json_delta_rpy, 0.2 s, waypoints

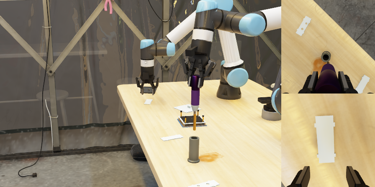R 580 -371 77, -1 1 -100, -92 39 1, 56. L 543 389 318, 19 18 -96, 71 -71 0, 32. Camera 979 1712 656, -16 -95 -27, -99 17 -1

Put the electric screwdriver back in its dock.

{"right": {"position": {"x": 0.8, "y": -5.2, "z": -1.9}, "rotation": {"roll": -1.1, "pitch": -0.9, "yaw": 1.8}, "grip": 0.66}, "left": {"position": {"x": 5.5, "y": 18.7, "z": -19.8}, "rotation": {"roll": 0.4, "pitch": -0.2, "yaw": -0.9}, "grip": 0.00}}
